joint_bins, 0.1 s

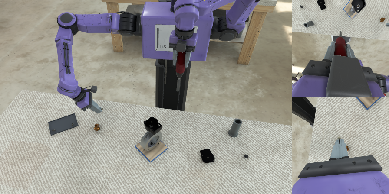R joints 136 80 22 104 -33 -80 103, 407 -359 134, -13 48 -87, 96 28 1, 3. L joints 159 15 54 99 4 -97 75, 388 28 446, -1 0 -100, -17 -99 1, 35. Torso joints 768. Camera 1136 -5 1008, -69 -10 -72, -12 99 -3

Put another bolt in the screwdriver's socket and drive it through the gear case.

123 123 132 132 140 134 126 0 128 128 128 128 128 128 128 1 128
